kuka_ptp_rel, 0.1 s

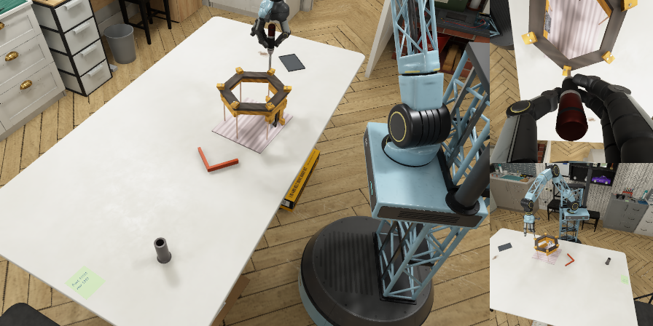R joints 72 32 35 92 -19 61 -16, 543 -510 339, 4 0 -100, 96 -28 4, 15, tips 0 -24 174, 30 11 176, 0 14 177, -30 95 176. Torso joints 505. Base. Camera 464 934 1154, 9 -67 -73, -99 -13 0

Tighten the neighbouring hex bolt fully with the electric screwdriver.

GRIP(0.6)
